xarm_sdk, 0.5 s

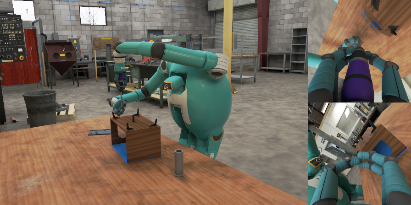R 398 -194 941, 17 99 0, 60 -10 -80, 0, tips 0 -4 129, 12 4 130, -12 4 130. L 404 -197 1078, 1 -3 -100, 84 55 -1, 21, tips 0 19 144, 12 -19 146, -12 -17 146. Base. Camera 1099 1338 1319, -51 -84 -20, -85 52 -3
right.set_servo_cartesian([398.1, -193.6, 940.6, -90.1, -37.2, -9.8])
right.set_gripper_position(0)
right.move_thumb(0.0, -4.4, 129.0)
right.move_index(11.5, 3.7, 130.4)
right.move_middle(-11.5, 3.8, 130.3)
left.set_servo_cartesian([404.4, -197.5, 1078.1, -179.2, 1.9, 123.2])
left.set_gripper_position(140)
left.move_thumb(0.0, 19.4, 144.3)
left.move_index(11.5, -19.4, 146.0)
left.move_middle(-11.5, -17.4, 145.6)
base.move(0.0, 0.0, 0.0)

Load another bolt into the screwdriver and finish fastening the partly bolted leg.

right.set_servo_cartesian([398.0, -193.6, 940.8, -90.1, -37.2, -9.8])
right.move_thumb(0.0, -2.2, 127.7)
right.move_index(11.5, 1.4, 128.5)
right.move_middle(-11.5, 1.7, 128.7)
left.set_servo_cartesian([404.1, -197.9, 1079.0, -179.2, 2.0, 91.9])
left.set_gripper_position(41)
left.move_thumb(0.0, -10.0, 128.9)
left.move_index(11.5, 5.6, 135.4)
left.move_middle(-11.5, 3.5, 135.7)
base.move(-0.1, 0.1, 0.0)
